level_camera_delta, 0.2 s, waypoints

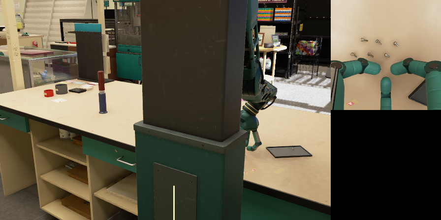R 309 521 1210, 4 100 8, 99 -5 14, 20, tips 0 -19 136, 15 9 136, -16 9 136. Base. Camera 543, 0 28 96, 100 1 0

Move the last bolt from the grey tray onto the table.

R522490531519476489499t500501500i500500500m500500500 B500500500
